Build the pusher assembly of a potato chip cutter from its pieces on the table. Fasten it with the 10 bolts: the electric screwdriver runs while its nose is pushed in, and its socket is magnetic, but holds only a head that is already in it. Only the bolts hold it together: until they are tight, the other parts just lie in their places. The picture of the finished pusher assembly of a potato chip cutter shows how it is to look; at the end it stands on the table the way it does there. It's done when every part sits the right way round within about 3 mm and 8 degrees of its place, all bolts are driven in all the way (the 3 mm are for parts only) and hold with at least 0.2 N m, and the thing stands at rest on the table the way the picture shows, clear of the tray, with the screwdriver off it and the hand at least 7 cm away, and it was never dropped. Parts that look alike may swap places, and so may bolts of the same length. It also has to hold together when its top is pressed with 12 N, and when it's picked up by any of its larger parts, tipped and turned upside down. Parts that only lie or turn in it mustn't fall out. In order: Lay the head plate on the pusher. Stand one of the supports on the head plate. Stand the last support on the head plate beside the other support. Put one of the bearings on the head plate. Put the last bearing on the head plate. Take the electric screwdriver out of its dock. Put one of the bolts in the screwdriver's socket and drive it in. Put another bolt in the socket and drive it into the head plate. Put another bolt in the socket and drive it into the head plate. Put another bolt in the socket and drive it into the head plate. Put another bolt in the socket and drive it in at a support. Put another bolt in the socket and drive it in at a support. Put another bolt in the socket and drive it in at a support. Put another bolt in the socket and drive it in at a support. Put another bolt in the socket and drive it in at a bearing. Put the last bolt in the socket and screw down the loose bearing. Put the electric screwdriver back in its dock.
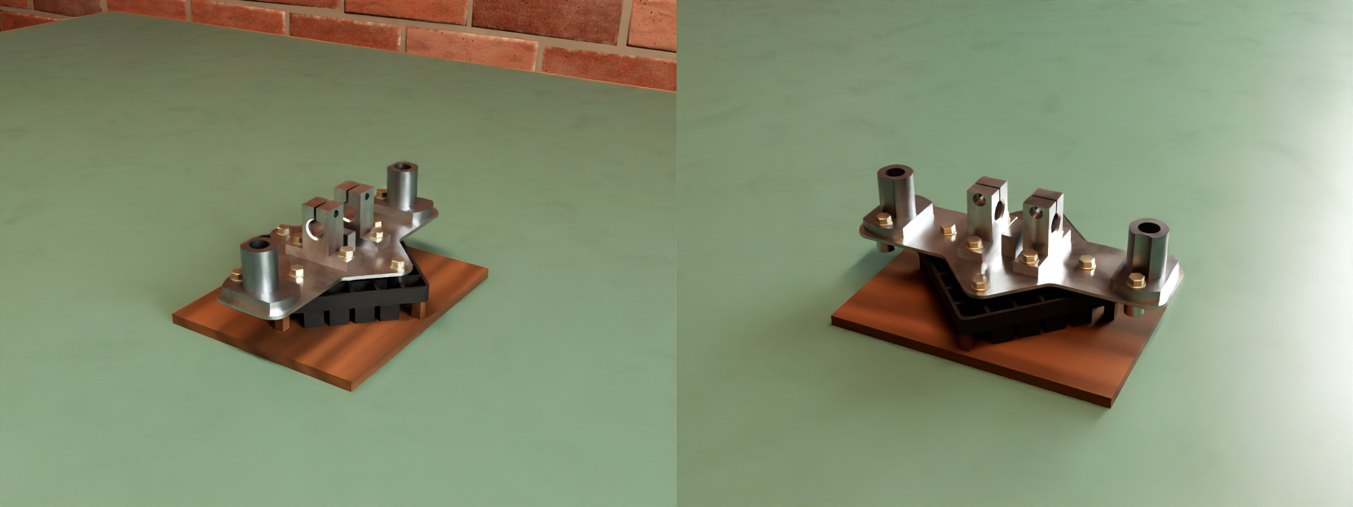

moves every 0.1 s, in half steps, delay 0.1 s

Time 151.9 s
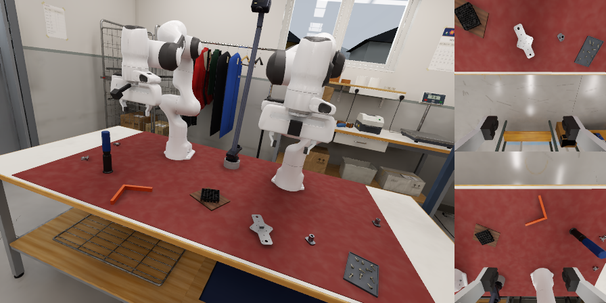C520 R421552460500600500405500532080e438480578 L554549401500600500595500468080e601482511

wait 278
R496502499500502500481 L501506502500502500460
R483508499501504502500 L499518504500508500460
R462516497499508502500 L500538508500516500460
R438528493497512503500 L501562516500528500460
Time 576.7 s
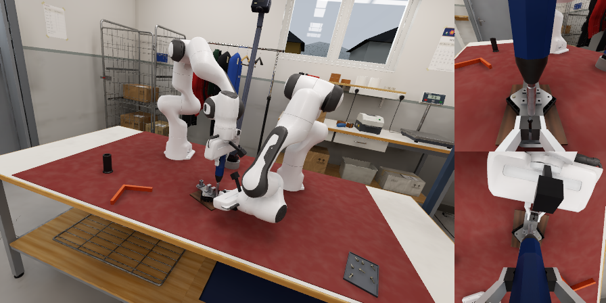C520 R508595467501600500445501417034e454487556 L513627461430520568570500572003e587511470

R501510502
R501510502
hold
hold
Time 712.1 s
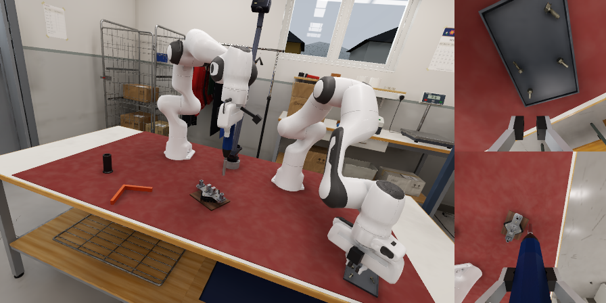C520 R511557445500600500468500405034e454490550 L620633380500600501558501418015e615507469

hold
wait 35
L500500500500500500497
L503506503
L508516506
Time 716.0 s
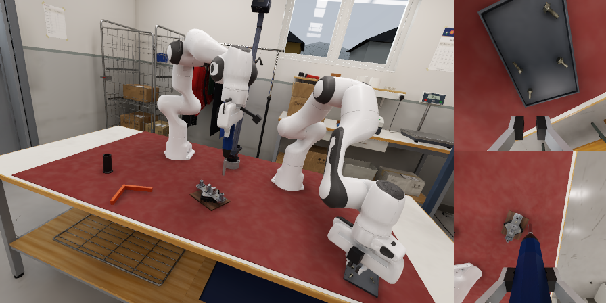C520 R511557445500600500468500405034e454490550 L620633380500600501557501418012e616507469

L511530509500502500500
L511536509500504500500
L509532508
L505520503
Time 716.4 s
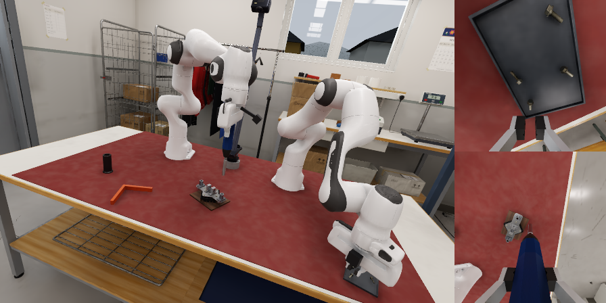C520 R511557445500600500468500405034e454490550 L621638382500600501556501417012e617510468

L502512499
L500508500
L500506500
L500504500
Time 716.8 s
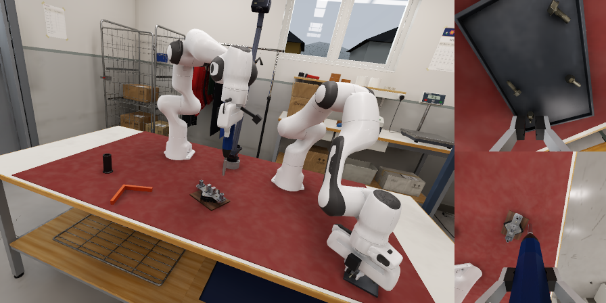C520 R511557445500600500468500405034e454490550 L622642382500600501556501417012e617512466

L500504500
hold
hold
L501500502500500500488
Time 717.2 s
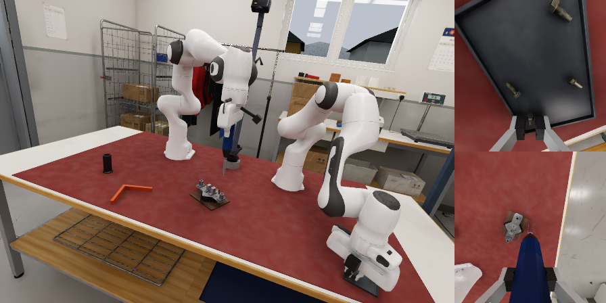C520 R511557445500600500468500405034e454490550 L622643382500600501556501417012e617512466

hold
hold
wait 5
L502500499
L504500499
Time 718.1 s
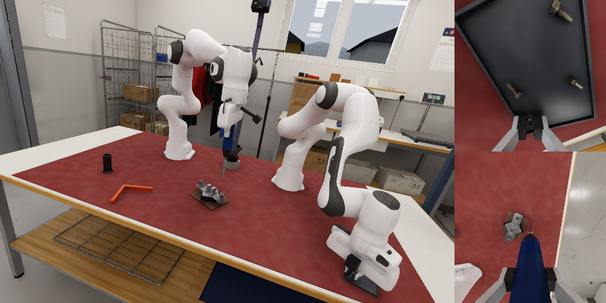C520 R511557445500600500468500405034e454490550 L622643382500600501556501417008e617512466

L508500500
L510500499
L512500499500500500515
L508500500500500500504
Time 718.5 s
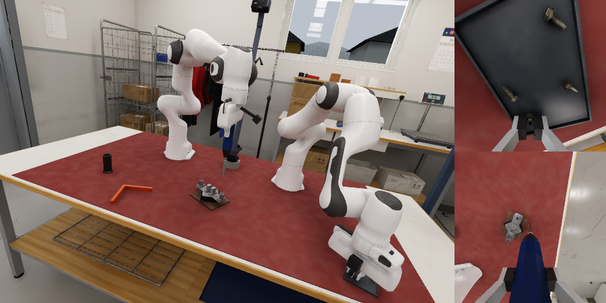C520 R511557445500600500468500405034e454490550 L624642382500600501556501417008e618512466

hold
L500500500
hold
hold
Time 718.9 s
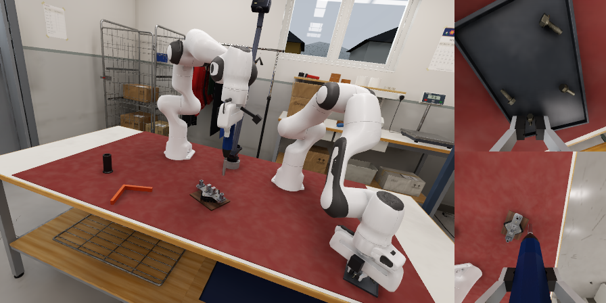C520 R511557445500600500468500405034e454490550 L625642382500600501556501417012e618512466

L500500500
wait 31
L499500498
L497500497500498500500
L493500496500496500500
L490502495500496500500
L490504495500496500500
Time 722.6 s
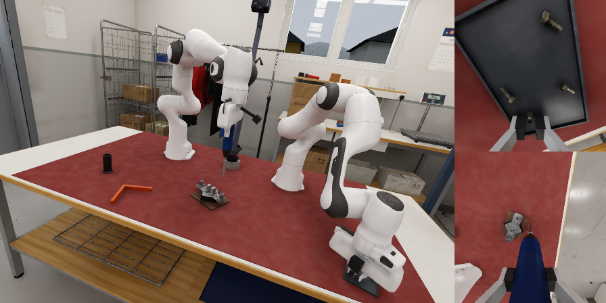C520 R511557445500600500468500405034e454490550 L624643381500600501556501417012e618512466

L495504497
L498502499
hold
L500502500
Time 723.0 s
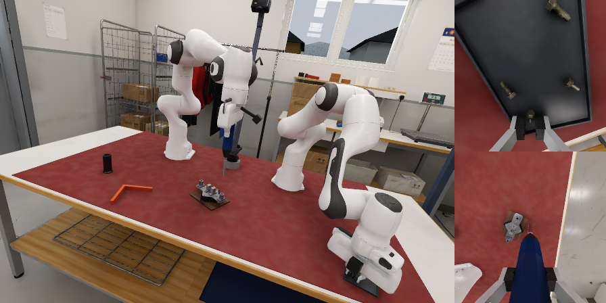C520 R511557445500600500468500405034e454490550 L623643381500600501558501419012e617513465

hold
L500500500500500500488
hold
hold
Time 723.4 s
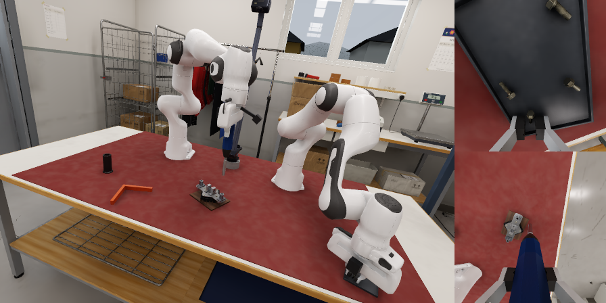C520 R511557445500600500468500405034e454490550 L623643381500600501558501419011e617513465

hold
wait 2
L502498499
L502494499
L502480499
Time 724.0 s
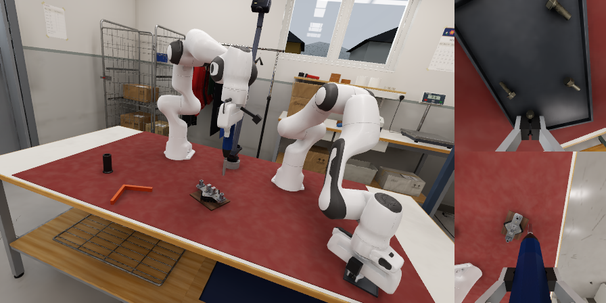C520 R511557445500600500468500405034e454490550 L623643381500600501558501419002e617513465

L502462499
L502454499
L500460500
L498476501
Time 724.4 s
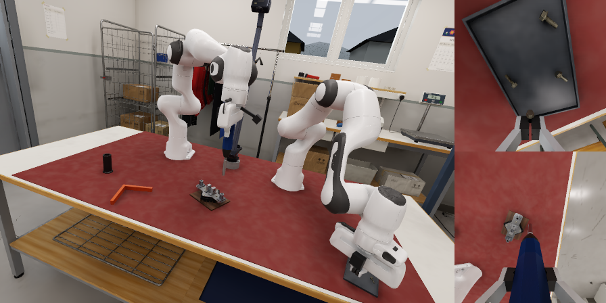C520 R511557445500600500468500405034e454490550 L623638380500600500558500419002e617509468

L500488500
hold
hold
hold
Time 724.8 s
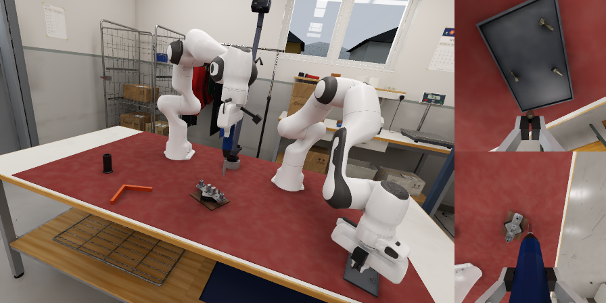C520 R511557445500600500468500405034e454490550 L623633380500600501558501419002e617507470

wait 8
L491498505501494502500
L479494513504486507500
L457488525510474512500
L442482536516462518500
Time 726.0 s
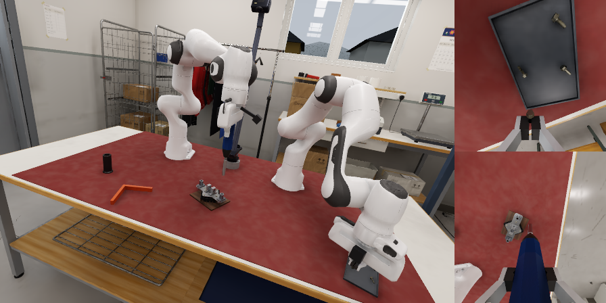C520 R511557445500600500468500405034e454490550 L621633382497600502562503422002e617507470

L424478545521452521500
L415474550526446524500
L409474552531444522500
L409474554535446521500
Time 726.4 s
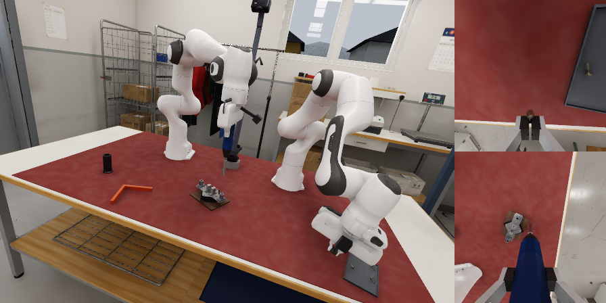C520 R511557445500600500468500405034e454490550 L606628390481597511583522449002e615502474

L408474556537446520500
L408474556541448519500
L409472554544450516500
L409472554546452516500
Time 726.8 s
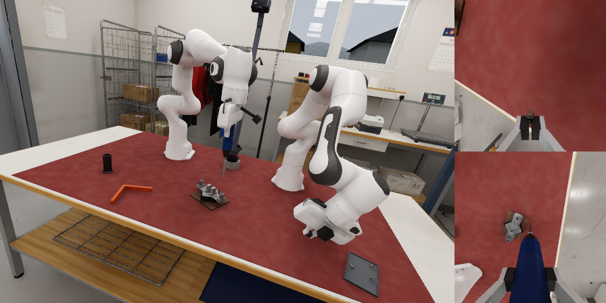C520 R511557445500600500468500405034e454490550 L587623401460588524590543494002e612499478

L409472554548454513500
L408478556548460513500e499498502
L406484557548466515500
L408490554548470515500
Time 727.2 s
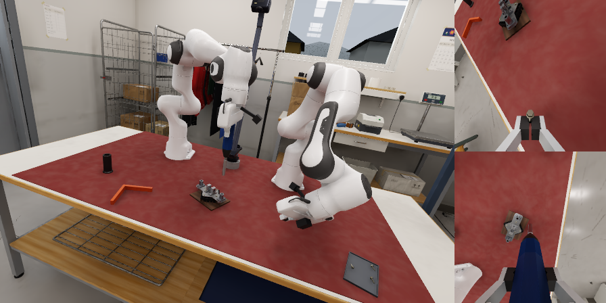C520 R511557445500600500468500405034e454490550 L567618413442574535581545539002e610497480

L406494555548474515500
L406496557548476515500
L406496557550480514500
L406496557550482514500
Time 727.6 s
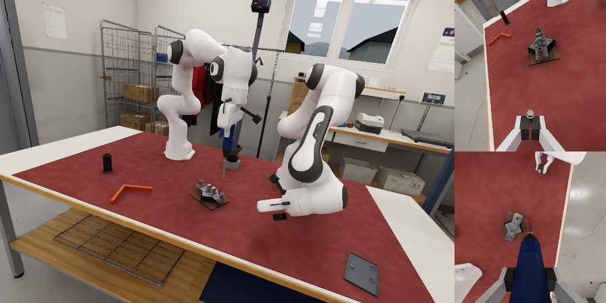C520 R511557445500600500468500405034e454490550 L547616424427553544565533568002e608499478

L408496556550484513500
R500500500e507500504 L409496554547486511500
R498510499 L414496548541492511500
R498518501 L423498543529494508500
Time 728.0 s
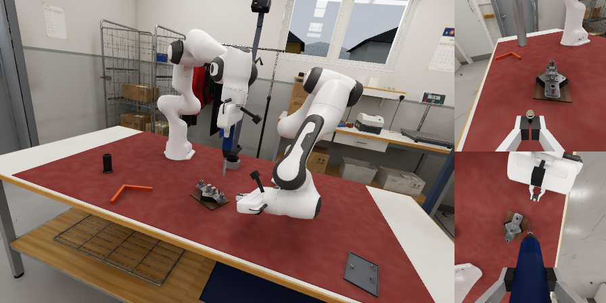C520 R511557445500600500468500405034e455490550 L525615437417526550553508584002e605504473

R498526501 L435498536518496505500
R498528501 L447498532
R498524499 L463498521502500501500
R498514499 L477498515
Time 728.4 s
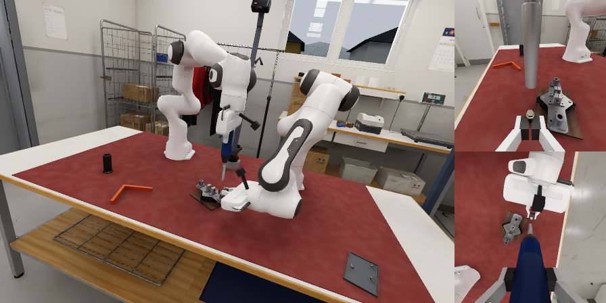C520 R511563445500600500468500405034e455491550 L512614444416518551552500586002e602507470

R500504500 L490498507
R500500500
hold
hold
hold
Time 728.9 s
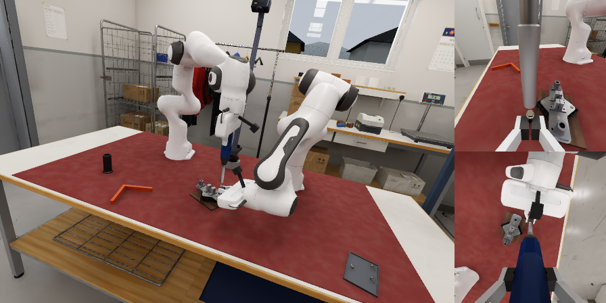C520 R510565445500600500468500405034e455491550 L510614445416518551552500586002e600507470

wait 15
R500498500
R500502500
R500506500
R500510500
R500512500
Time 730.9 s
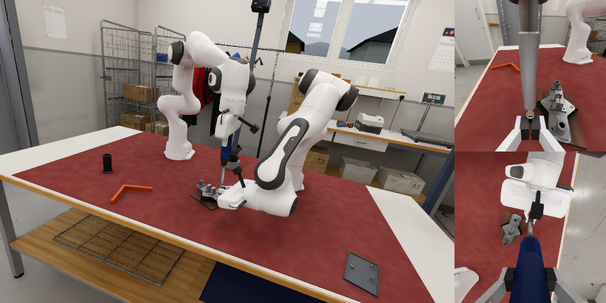C520 R510566445500600500468500405034e455491549 L510614445416518551552500586002e600507470

R502514499
R502512499
R502510499
R500510500
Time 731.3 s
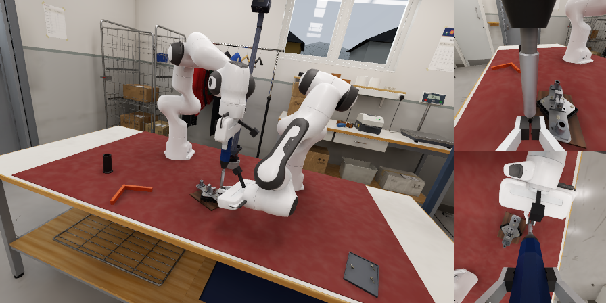C520 R511569445500600500468500405034e456491549 L510614445416518551552500586002e600507470

R500512500
R501510502
hold
R500506500
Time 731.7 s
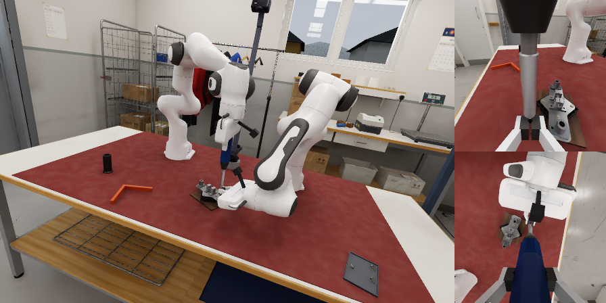C520 R511569445500600500468500405034e456492548 L510614445416518551552500586002e600507470

R500504500
R498502501
R498502501
L500496500
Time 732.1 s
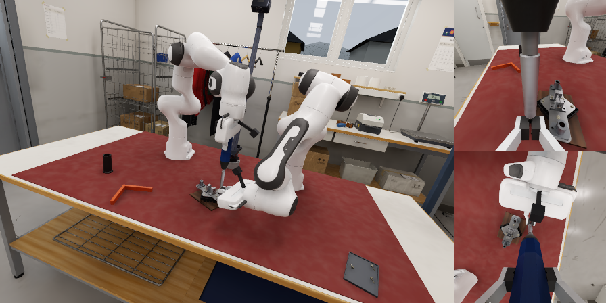C520 R511569445500600500468500405034e456491549 L510614445416518551552500586002e600507470

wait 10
R500504500
R500502500
R500496500
R500490500
R498482501
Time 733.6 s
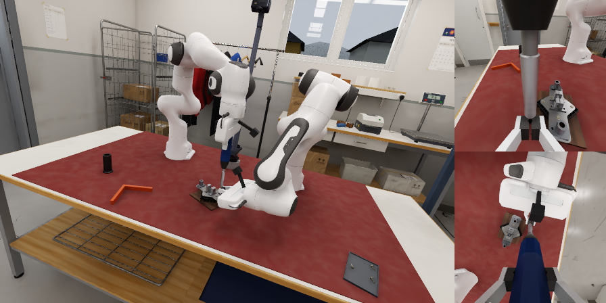C520 R511569445500600500468500405034e456491549 L510614445416518551552500586002e600507470

R500480500
R500482500
R501490502
hold
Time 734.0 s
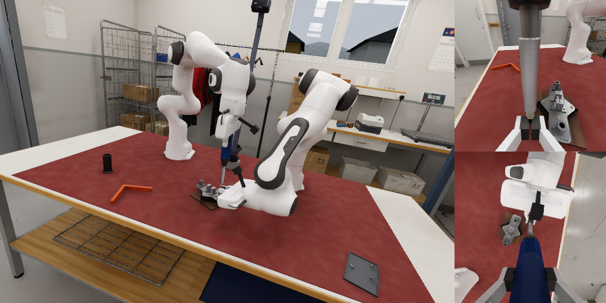C520 R511566445500600500468500405034e456491549 L510614445416518551552500586002e600507470

L500502500
hold
hold
hold
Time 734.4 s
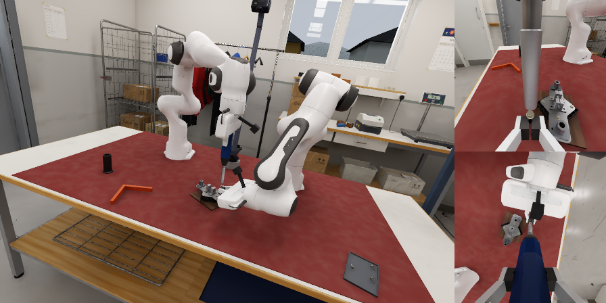C520 R511565445500600500468500405034e455491550 L510614445416518551552500586002e600507470

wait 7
R500500500
R502502499
R502508499
R502512499
R500514500 L500498500
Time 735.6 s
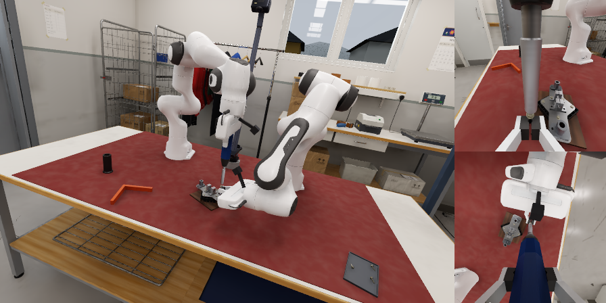C520 R511567445500600500468500405034e456491549 L510614445416518551552500586002e600507470

R499512498
R499510498
R500510500
R498512501
